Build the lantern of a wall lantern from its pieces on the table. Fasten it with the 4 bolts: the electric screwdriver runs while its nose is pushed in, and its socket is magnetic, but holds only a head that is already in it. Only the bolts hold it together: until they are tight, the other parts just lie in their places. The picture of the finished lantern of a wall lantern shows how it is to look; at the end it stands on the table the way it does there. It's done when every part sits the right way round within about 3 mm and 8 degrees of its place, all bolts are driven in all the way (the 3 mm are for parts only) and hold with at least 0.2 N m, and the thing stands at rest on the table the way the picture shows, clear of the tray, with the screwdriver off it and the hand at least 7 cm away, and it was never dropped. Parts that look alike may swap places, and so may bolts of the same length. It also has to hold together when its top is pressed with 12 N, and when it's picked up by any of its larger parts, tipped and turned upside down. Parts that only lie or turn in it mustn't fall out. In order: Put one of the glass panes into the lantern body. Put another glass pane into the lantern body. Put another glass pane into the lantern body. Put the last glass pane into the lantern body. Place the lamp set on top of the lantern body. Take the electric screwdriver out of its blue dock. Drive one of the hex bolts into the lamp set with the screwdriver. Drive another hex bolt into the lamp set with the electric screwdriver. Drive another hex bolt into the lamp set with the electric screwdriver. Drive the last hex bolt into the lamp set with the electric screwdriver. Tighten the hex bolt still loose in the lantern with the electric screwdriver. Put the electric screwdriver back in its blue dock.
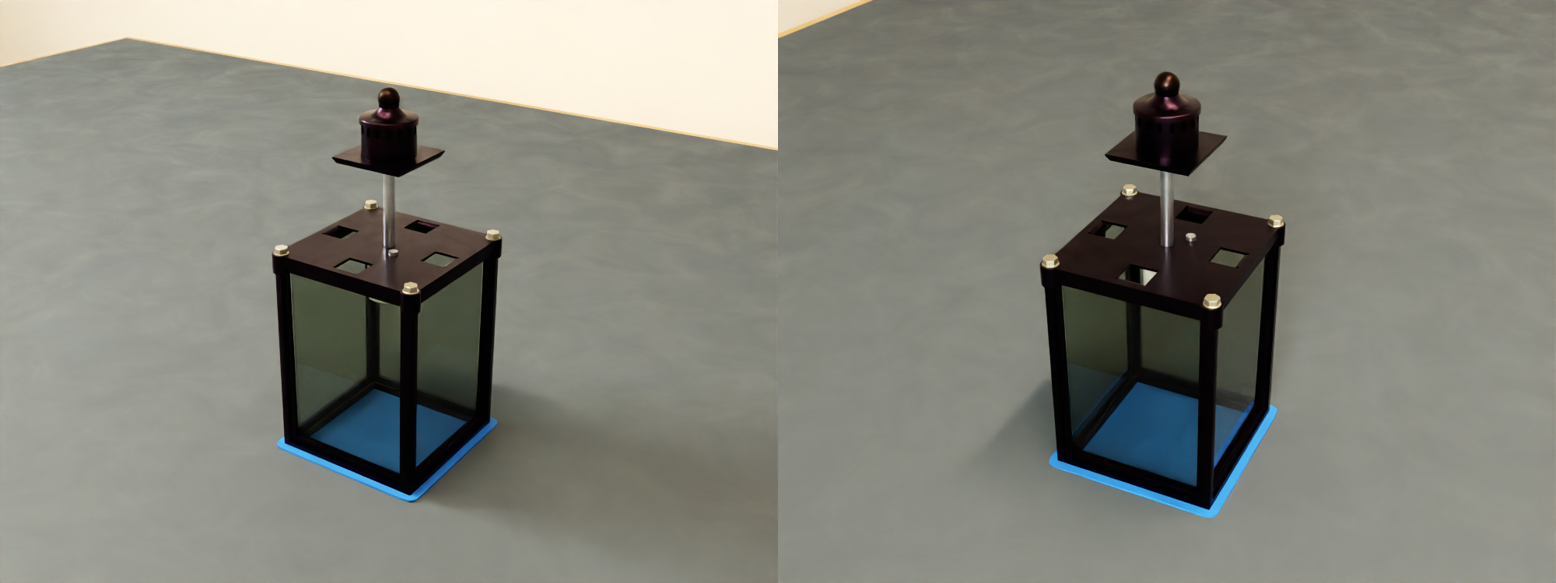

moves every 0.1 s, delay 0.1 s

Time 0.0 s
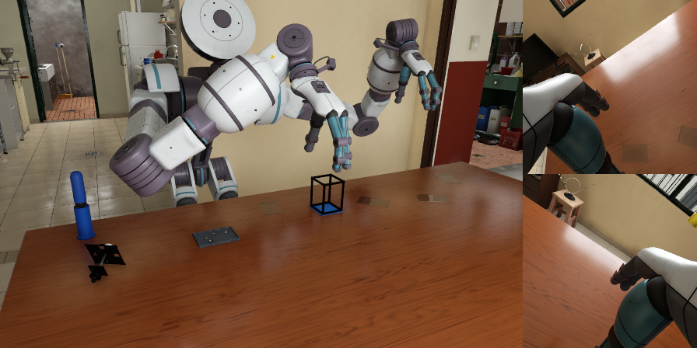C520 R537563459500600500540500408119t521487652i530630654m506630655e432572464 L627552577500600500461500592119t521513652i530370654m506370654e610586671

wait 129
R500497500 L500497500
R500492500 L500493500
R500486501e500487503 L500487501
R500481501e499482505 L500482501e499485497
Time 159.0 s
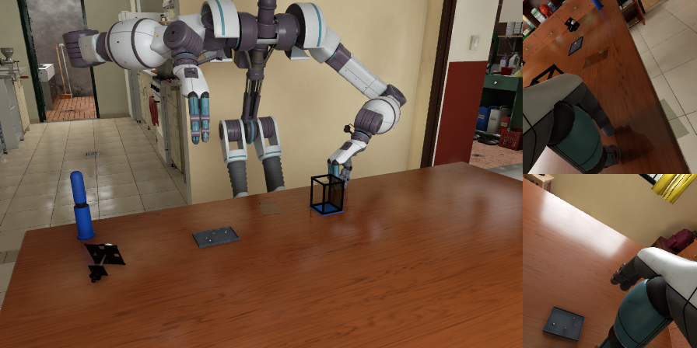C520 R460559502500600500523500403119t521487652i530630654m506630655e354510588 L571628579502600494580501560005t520460652i524423654m508446590e645569695

L498504507
L497504507
L497504507
L497502505
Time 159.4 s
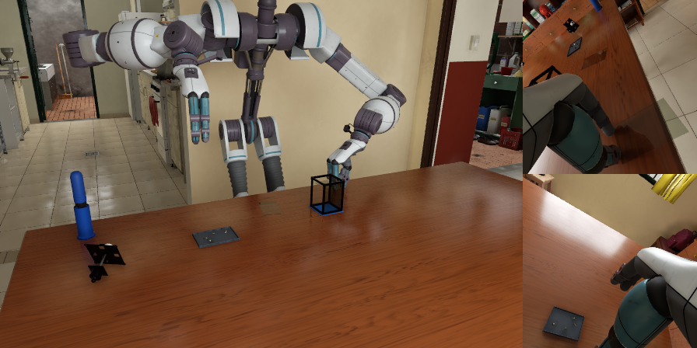C520 R460559502500600500523500403119t521487652i530630654m506630655e354510588 L571628580502600494581501559006t520460652i524423654m508446590e645569696

L498498503
L500493502500501500500
L503485504496501500500t501502500i500498500
L505481508491501501500t500505501i499496501m500500502
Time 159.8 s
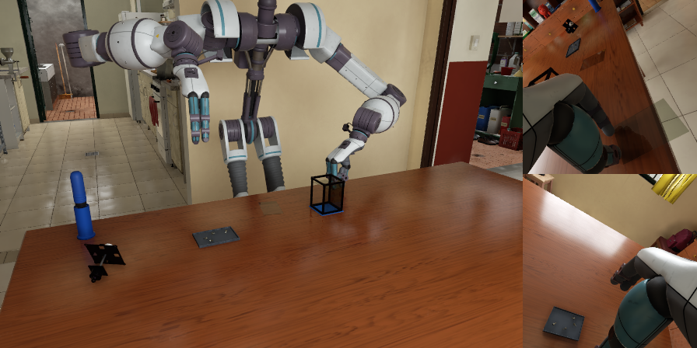C520 R460559502500600500523500403119t521487652i530630654m506630655e354510588 L570626582502600495581501559006t521461653i524423654m508446590e645568696

L506478516485502502500t500506501i499494501m500500503
L507478523480503502500i499495500
L507480529475503502500
L506484531472503503500
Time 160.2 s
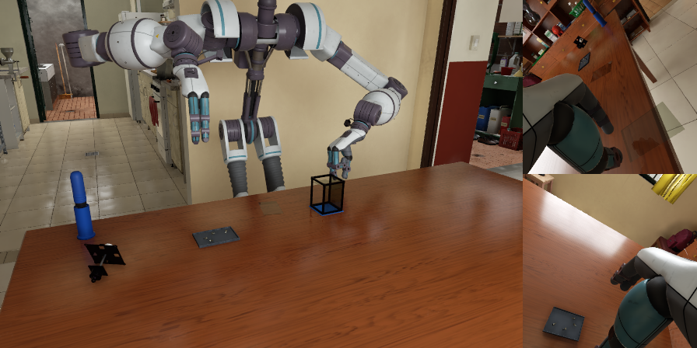C520 R460559502500600500523500403119t521487652i530630654m506630655e354510588 L572618586501597476582513556013t521466653i523418655m508446592e650560709

L505488530472503504500
L502492527475503504500
L501495522478502504500
L501498517482500503500
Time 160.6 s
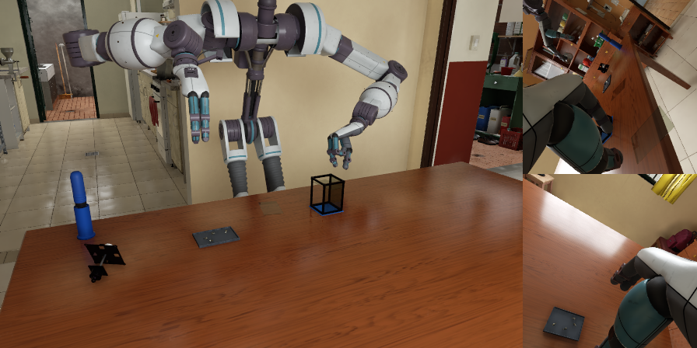C520 R460559503500600500523500403119t521487652i530630654m506630655e354510588 L574611596496582444583534543015t521467654i523417655m508446593e655542729

L502500514486499503500
L498500514488499503500
L499499514488500503500
L497501515488500504500
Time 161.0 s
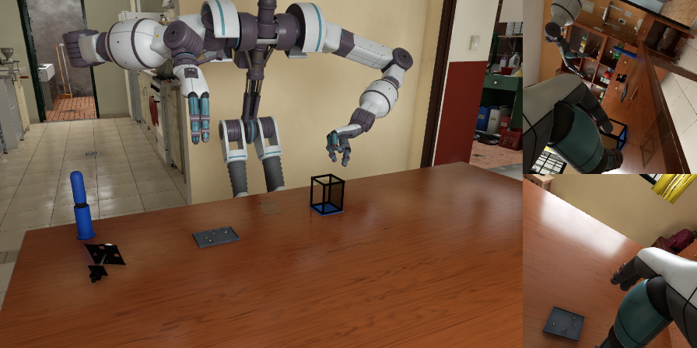C520 R460559502500600500523500403119t521487652i530630654m506630655e354510588 L574610602493568427582546535015t521467654i523417655m508446593e659530730

L495503521482498506500
L491506528477495509500
L488509533475491511500
L486511531477487513500
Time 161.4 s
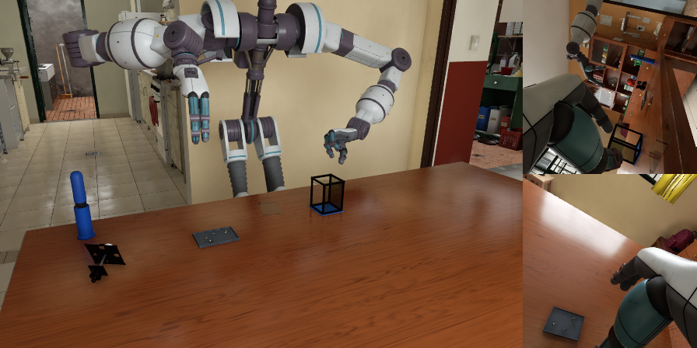C520 R460559502500600500523500403119t521487652i530630654m506630655e354510588 L572610609491549413577559525015t521467654i523417655m508446593e658531733

L483513526480484515500
L481515520484481517500
L481517513487479519500
L481518506489478520500
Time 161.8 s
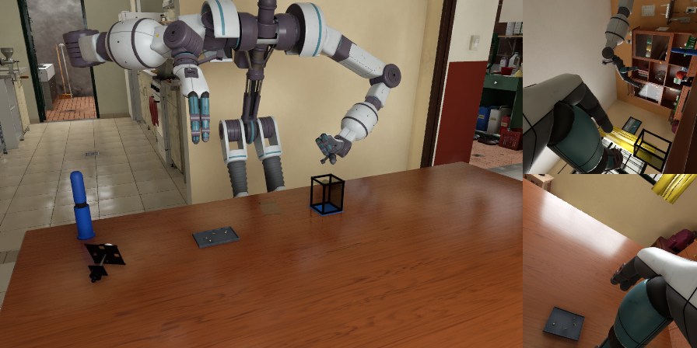C520 R460559502500600500523500403119t521487652i530630654m506630655e354510588 L566613620502522402558579519015t521467654i523417655m508446593e648550738

L481520498490477520500
L480522492490477520500
L480525485488478519500e430568492
L480527481487479518500
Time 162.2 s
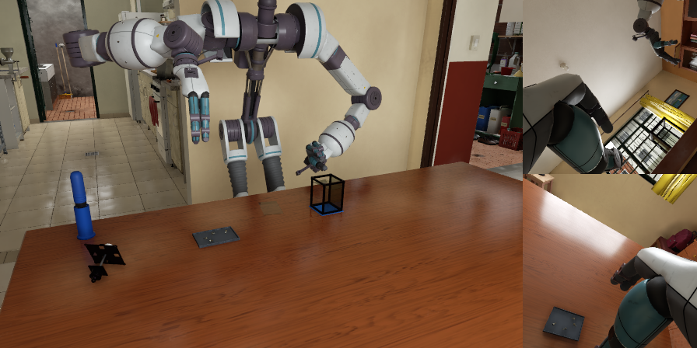C520 R460559502500600500523500403119t521487652i530630654m506630655e354510588 L560620620526511404528594519015t521467654i523417655m508446593e627576740

L482527478487482515500
L485525480489484512500
L490519484492488508500
L492513489495492505500
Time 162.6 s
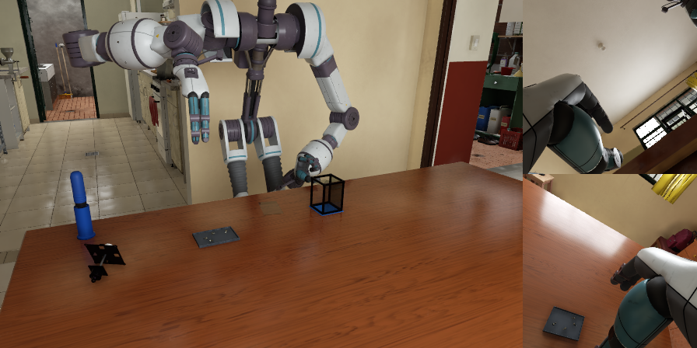C520 R460559502500600500523500403119t521487652i530630654m506630655e354510588 L554629613547501412505600504015t521467654i523417655m508446593e600598732

hold
L498502498
hold
hold
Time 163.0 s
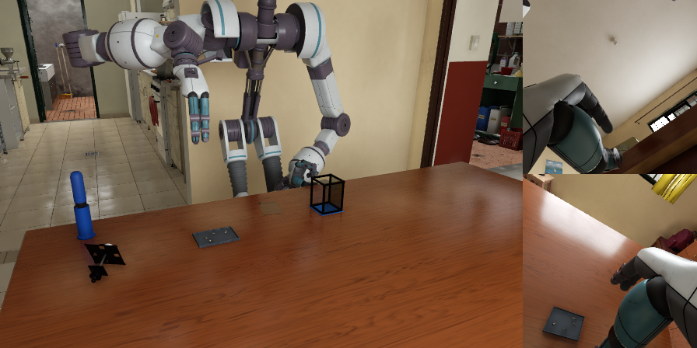C520 R460559502500600500523500403119t521487652i530630654m506630655e354510588 L553632610553499415501600500015t521467654i523417655m508446593e592603728

hold
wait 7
L501500499
L503500496e504500496
L505499493
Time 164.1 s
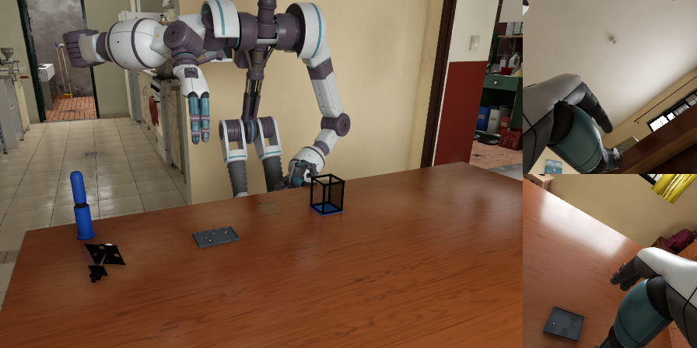C520 R460559502500600500523500403119t521487652i530630654m506630655e354510588 L553632610553500415501600500015t521467654i523417655m508446593e592603728

L507499491
L507500490
L507500490
L505500492500500501500
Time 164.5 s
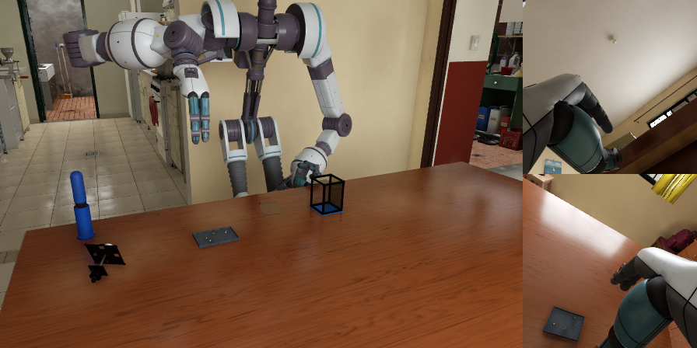C520 R460559502500600500523500403119t521487652i530630654m506630655e354510588 L555632606553500415501600500015t521467654i523417655m508446593e593603726

L504500494
hold
L501500498
hold
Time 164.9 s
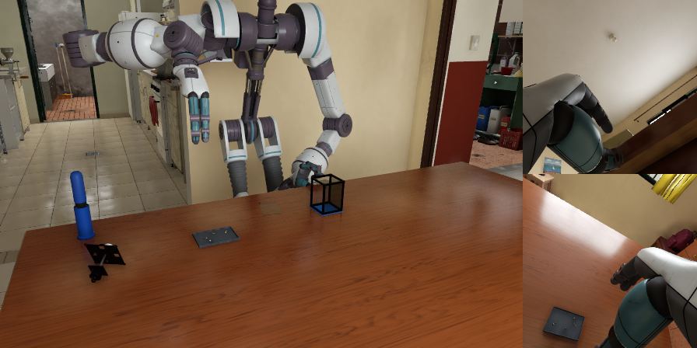C520 R460559502500600500523500403119t521487652i530630654m506630655e354510588 L557632604553500415500600500015t521467654i523417655m508446593e594603725

Lt500494500i500502501
Lt500493500i500504501
Lt500493500i500505500
Lt500494500i501507500
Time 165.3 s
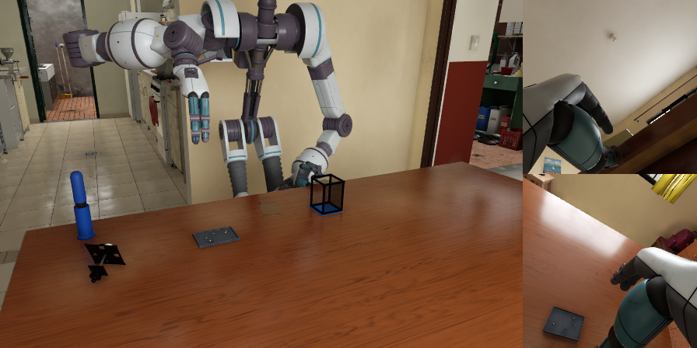C520 R460559502500600500523500403119t521487652i530630654m506630655e354510588 L557632604553500415500600500008t521461654i523419656m508446593e593603725

Lt500495500i501507500
Lt500495500i501506500
Lt500495500i501507500
Lt500495500i501507500
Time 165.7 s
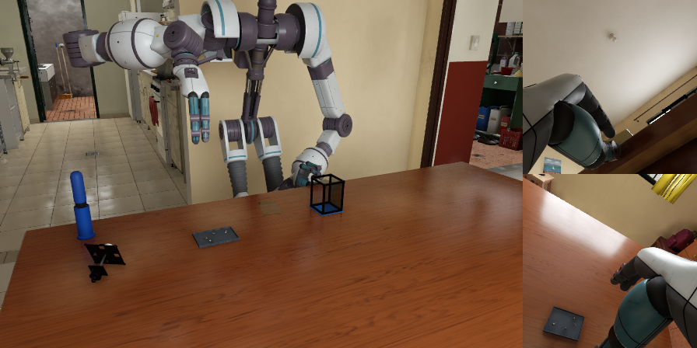C520 R460559502500600500523500403119t521487652i530630654m506630655e354510588 L557632604553500415500600500000t521455654i524427655m508446593e593603725

Lt500494500i501507500
Lt500498499i500504499
Lt501493497i501508497m500500499
L500499501t501488495i502512495m500500496
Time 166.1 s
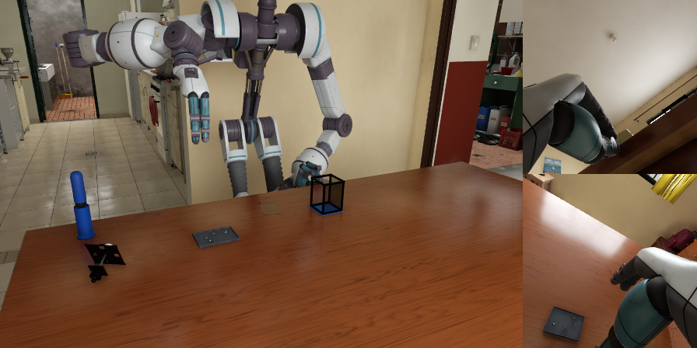C520 R460559502500600500523500403119t521487652i530630654m506630655e354510588 L557632604553500415500600500000t521452654i525433656m508446593e593603725

L500498501t502485495i503514495
L500496501m500500496
L500492500m500500496
L501487500t501487496m500500496e508496502
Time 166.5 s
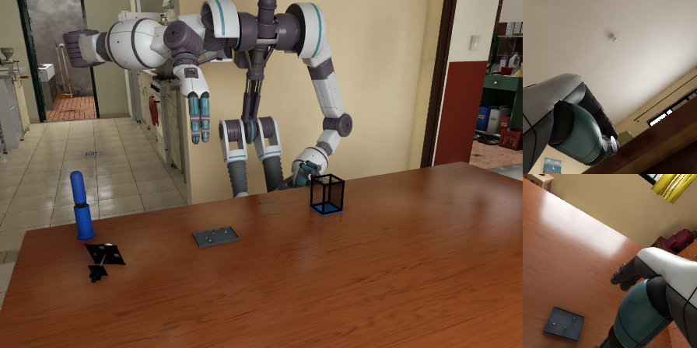C520 R460559502500600500523500403119t521487652i530630654m506630655e354510588 L557631604553500415500600500000t522450653i526434655m508446589e594603726

L501482500m501500496
L500480500m501500496
L499482501m500500496
L500487501m500500496
